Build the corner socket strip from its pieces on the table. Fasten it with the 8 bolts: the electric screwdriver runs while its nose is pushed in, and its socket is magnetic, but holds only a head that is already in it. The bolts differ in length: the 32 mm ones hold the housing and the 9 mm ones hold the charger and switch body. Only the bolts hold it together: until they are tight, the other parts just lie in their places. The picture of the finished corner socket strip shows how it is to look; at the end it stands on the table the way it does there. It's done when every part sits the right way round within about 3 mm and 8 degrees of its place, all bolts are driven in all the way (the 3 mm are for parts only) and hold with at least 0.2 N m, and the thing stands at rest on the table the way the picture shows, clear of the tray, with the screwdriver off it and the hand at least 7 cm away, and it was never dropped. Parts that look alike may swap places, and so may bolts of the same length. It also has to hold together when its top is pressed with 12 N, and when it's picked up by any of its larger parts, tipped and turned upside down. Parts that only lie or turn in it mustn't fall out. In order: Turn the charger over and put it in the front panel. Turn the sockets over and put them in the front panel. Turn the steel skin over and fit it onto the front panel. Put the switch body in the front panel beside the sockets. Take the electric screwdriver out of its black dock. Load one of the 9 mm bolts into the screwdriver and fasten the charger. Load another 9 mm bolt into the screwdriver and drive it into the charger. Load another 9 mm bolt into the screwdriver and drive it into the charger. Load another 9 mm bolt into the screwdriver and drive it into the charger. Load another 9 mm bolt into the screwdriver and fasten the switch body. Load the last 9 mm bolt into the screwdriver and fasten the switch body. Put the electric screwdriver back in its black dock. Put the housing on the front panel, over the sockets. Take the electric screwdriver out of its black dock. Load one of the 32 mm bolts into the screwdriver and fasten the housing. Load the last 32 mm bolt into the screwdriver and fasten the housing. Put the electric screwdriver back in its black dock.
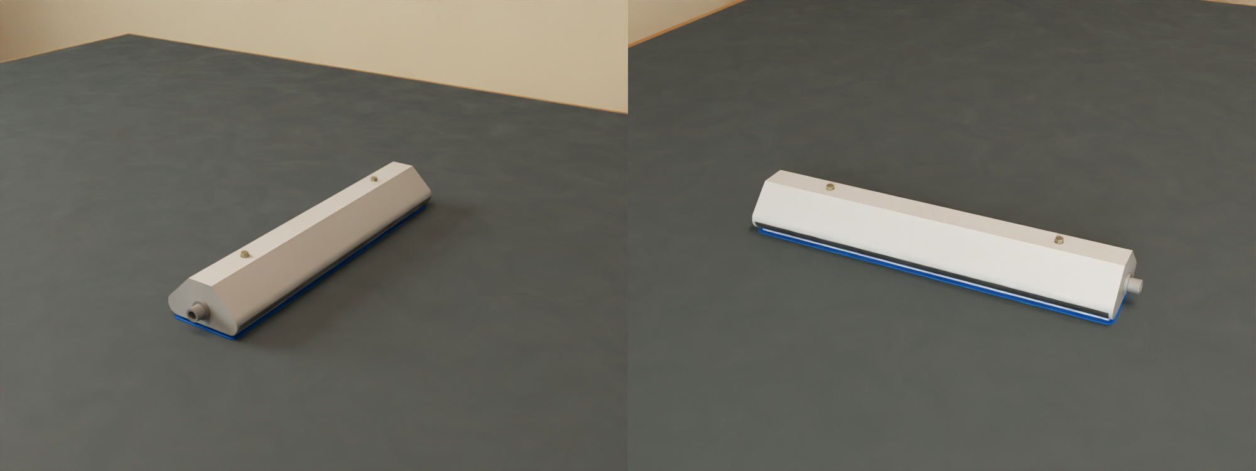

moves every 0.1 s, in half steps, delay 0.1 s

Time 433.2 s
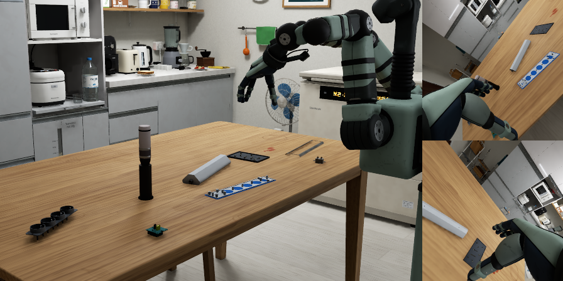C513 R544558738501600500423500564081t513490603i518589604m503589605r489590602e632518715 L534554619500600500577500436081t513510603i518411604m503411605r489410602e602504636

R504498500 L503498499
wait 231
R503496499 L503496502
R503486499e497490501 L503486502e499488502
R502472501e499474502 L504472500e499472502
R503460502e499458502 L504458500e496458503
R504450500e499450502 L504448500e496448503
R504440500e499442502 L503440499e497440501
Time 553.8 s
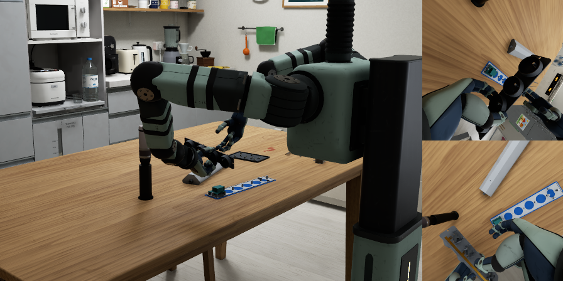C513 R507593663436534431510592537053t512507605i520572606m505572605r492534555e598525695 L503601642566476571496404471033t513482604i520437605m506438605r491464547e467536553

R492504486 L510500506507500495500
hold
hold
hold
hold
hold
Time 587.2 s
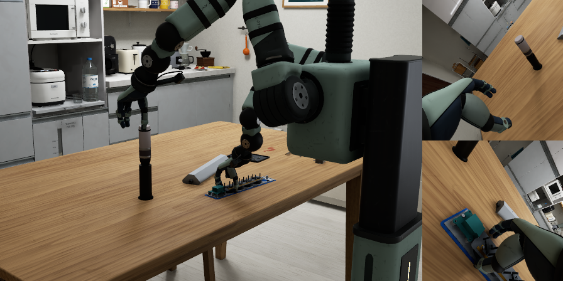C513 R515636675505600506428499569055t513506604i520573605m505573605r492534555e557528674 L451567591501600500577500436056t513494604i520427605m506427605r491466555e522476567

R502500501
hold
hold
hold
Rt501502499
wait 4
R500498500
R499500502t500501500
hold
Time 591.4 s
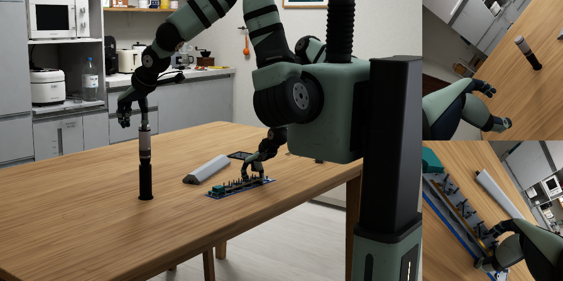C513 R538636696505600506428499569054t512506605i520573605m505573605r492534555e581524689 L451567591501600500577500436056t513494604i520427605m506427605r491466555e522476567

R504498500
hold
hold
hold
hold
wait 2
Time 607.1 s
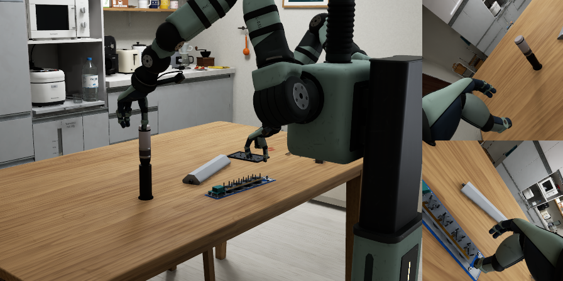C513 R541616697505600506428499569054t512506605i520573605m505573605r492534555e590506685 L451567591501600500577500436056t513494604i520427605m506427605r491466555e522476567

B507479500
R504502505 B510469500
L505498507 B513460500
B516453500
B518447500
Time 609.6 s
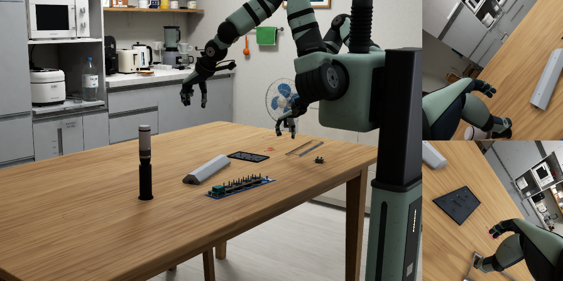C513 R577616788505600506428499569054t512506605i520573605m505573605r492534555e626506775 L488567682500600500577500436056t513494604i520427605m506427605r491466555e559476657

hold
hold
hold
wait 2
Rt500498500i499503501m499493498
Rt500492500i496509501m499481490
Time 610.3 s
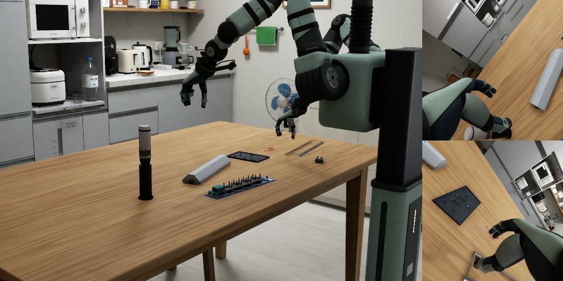C513 R577616788505600506428499569054t512506605i520573605m505573605r492534555e626506775 L488567682500600500577500436056t513494604i520427605m506427605r491466555e559476658

Rt500487499i494513499m499467472
Rt500486499i494512498m500473466
Rm501484469
hold
hold
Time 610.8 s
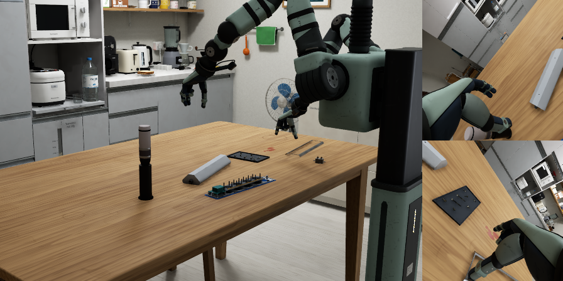C513 R577616788505600506428499569060t512491604i513588604m505538570r492534555e626506775 L488567682500600500577500436056t513494604i520427605m506427605r491466555e559476658

hold
Rt500499500m500500499
hold
hold
R503496499t500507501i500498500
R506482506500502500500t500509499i500495501
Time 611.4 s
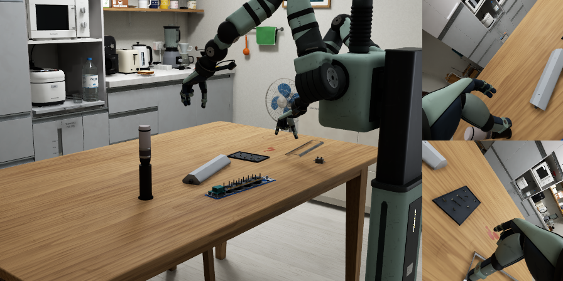C513 R577616788505600506428499569061t512489603i513589604m505537563r492534555e626506775 L488567682501600500577500436056t513494604i520427605m506427605r491466555e559476658

R512468516500506500500t500511496i500492500
R523470533499518502500t500510491i500491495
R534480549497528501500t500510489i500490491
R543492558497534501500t501510491i500490488
R547500563498536499500t501510494i500491491
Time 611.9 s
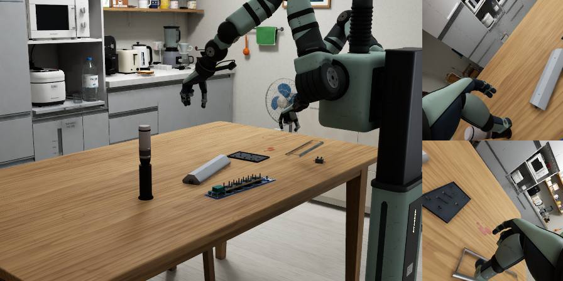C513 R582610794505600505437500577038t513505596i513576600m505537563r492534555e632502774 L488567682500600500577500436056t513494604i520427605m506427605r491466555e559476658

R548502566500536500500t501511497i500491495
R550502567499536502500i501490499
R551502565499538502500t501508500i501490500
R551504565499538502500t501507500i501492500
R546506565499536502500t500503499i501495498m500500499r500500499e513522514
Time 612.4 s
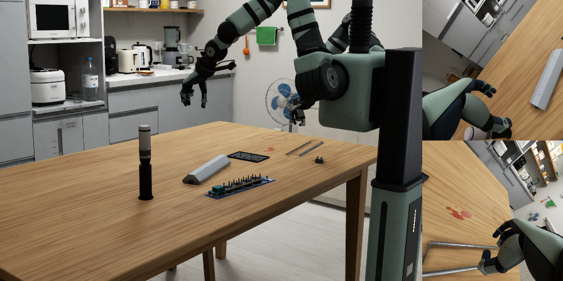C513 R594611812505600501466501594017t514519591i514560592m505537563r492534555e637504776 L488567682501600500577500436056t513494604i520427605m506427605r491466555e559476658

R543504566499536502500t501511495i503487493m500500497r500500498
R544504564499536502500t502520490i504480488
R544502564499536502500t503521489i504481489m500500497r500500498
R544506564499536502500t502515493i502488495m500500497r500500498
R543512566499538502500t499491505i498509506m500500502r500500502
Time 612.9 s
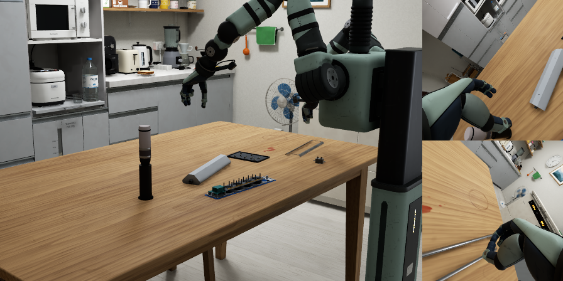C513 R606613830503600498499502600000t515535585i517544585m505537560r492534553e639510779 L488567682500600500577500436056t513494604i520427605m506427605r491466555e559476658

R544518564501538503500i498509506m500499503
R544526561501536503500t499490504
R539534557501536503500m500500502
R536542550502536501500
R530548540502534501500i500501500
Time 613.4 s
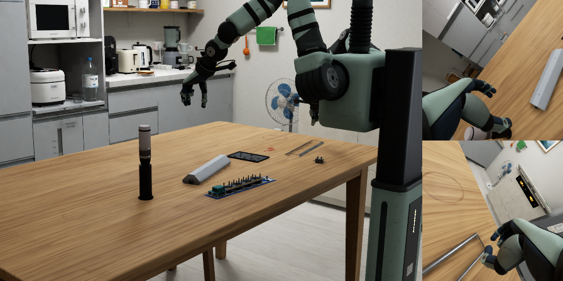C513 R617619847500600496532504595006t514526590i515553592m505536562r492534555e636521783 L488567682500600500577500436056t513494604i520427605m506427605r491466555e559476658

R523550529501528503500
R514544517501516503500
R508536507500506500500
R504518500
R502504497
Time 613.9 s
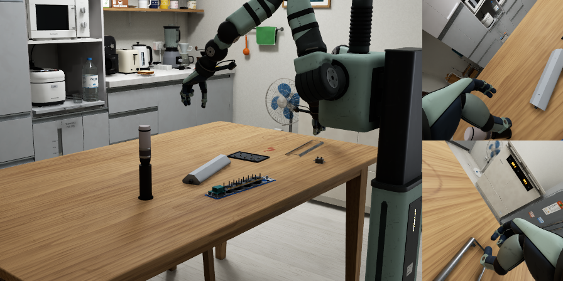C513 R622632855498600496551505586008t514525591i515554592m505536562r492534555e630536786 L488567682500600500577500436056t513494604i520427605m506427605r491466555e559476657

hold
hold
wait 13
R502500497
R506514494
R508526491503502499500
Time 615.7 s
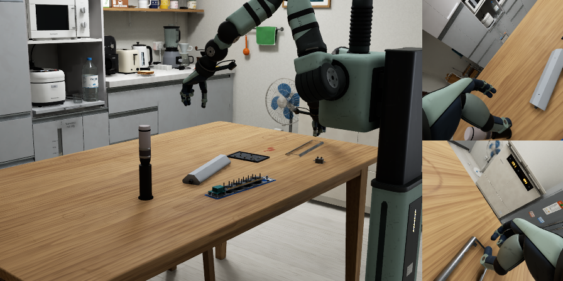C513 R623633855498600496551504586008t514525591i515554592m505536562r492534555e630537786 L488567682500600500577500436056t513494604i520427605m506427605r491466555e559476657

R506530494
R500526496
R499514497
hold
hold
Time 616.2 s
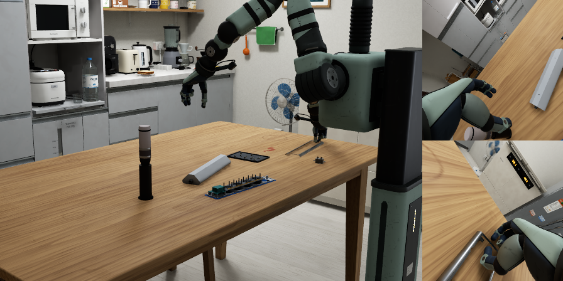C513 R624640854498600497551503586008t514525591i515554592m505536562r492534555e629542786 L488567682500600500577500436056t513494604i520427605m506427605r491466555e559476657

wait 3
R500500496
R500502496
R499502497
R501502498
hold
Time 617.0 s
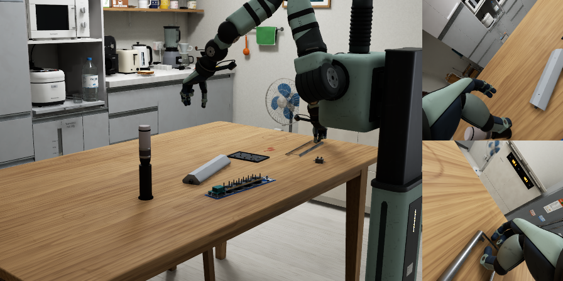C513 R624640854498600497551503586008t514525591i515554591m505536562r492534555e629543786 L488567682500600500577500436056t513494604i520427605m506427605r491466555e559476657

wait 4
Rt501504500i500498501
Rt500505500i500496501
hold
R498500495t500503500i500495501
R498500495t500502500i500495500
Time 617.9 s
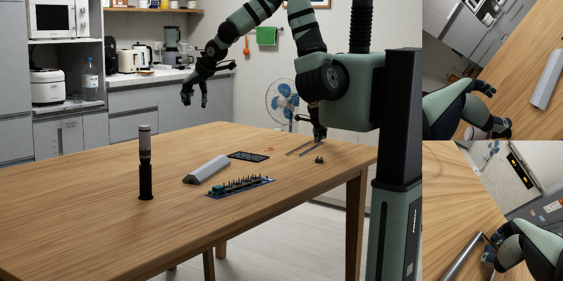C513 R624640854498600498551503586002t514529591i515551591m505536562r492534555e629543786 L488567682500600500577500436056t513494604i520427605m506427605r491466555e559476658

Rt500502500i500495500
Rt500503500i501495500
Rt500504500i500495500
Rt500504500
Rt501502498i501498499
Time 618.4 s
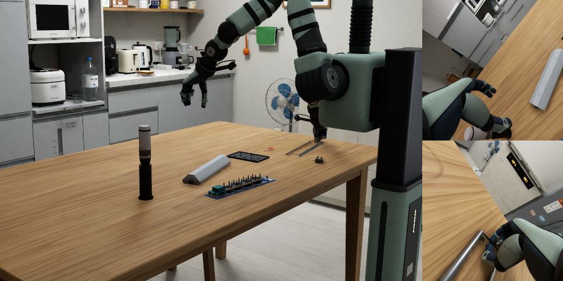C513 R624640854498600497551503586000t514532591i516545592m505536562r492534555e629543786 L488567682500600500577500436056t513494604i520427605m506427605r491466555e559476658

Rt501506496i501495497m500500498r500500498
Rt502508495i502492495m500500497
R500498496t501508496r500500498
Rm500500497r500500498
Rm500500497r500500498
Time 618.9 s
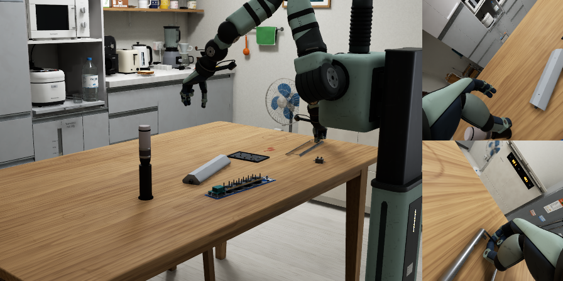C513 R623640854498600497551503586000t515534590i516543591m506536560r492534553e629543786 L488567682500600500577500436056t513494604i520427605m506427605r491466555e559476658

Rr500500498
Rm500500497r500500498
Rr500500498
Rm500500497r500500498
Rr500500498
R500492500m500501498r500501498
R504476505
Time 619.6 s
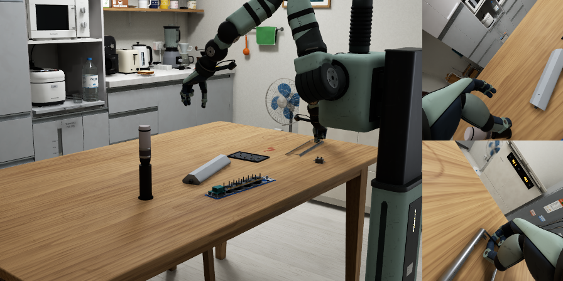C513 R624640854498600497551503586000t515534590i516543591m506536554r492534549e629543786 L488567682500600500577500436056t513494604i520427605m506427605r491466555e559476657

R509454512m500501499
R514430517r500501499
R516416520
R518410521
R517408523
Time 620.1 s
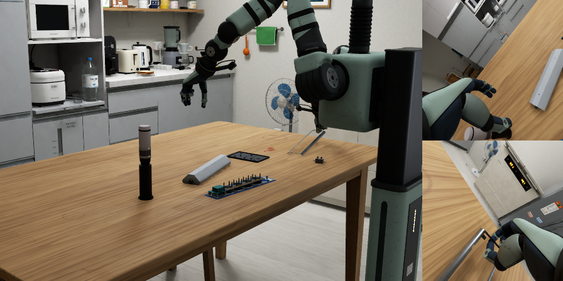C513 R626627858498600497551503586000t515534590i516543591m506538553r492536547e632534786 L488567682500600500577500436056t513494604i520427605m506427605r491466555e559476657

R514406524
R514406524
R515408522
R515408518
R510408515
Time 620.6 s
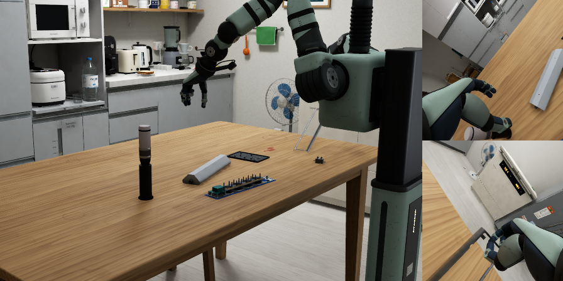C513 R630603865498600497551503586000t515535590i516542591m506538553r492536547e635523784 L488567682500600500577500436056t513494604i520427605m506427605r491466555e559476657

R507406513
R505402507i501493496
R504404497
R492416477i501493496
R480436459t501508496
